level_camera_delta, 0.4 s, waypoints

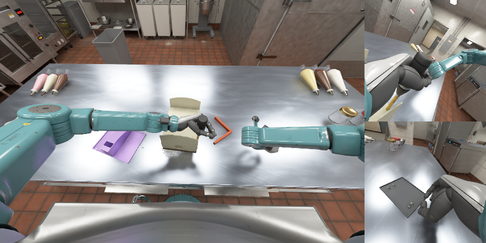R 406 569 263, 25 87 43, 87 0 -50, 2, tips 17 35 106, 18 60 108, 7 43 74. L 112 396 222, 76 23 -61, -63 4 -77, 0, tips 15 -43 123, 21 -48 125, 5 -40 122. Base. Head 1 55. Camera 604, 0 81 58, 100 0 0

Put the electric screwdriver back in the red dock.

R500500500500500500499t500500501i500500500m500500500 L500498500500500500500t512468482i496534476m501507495 B500500500
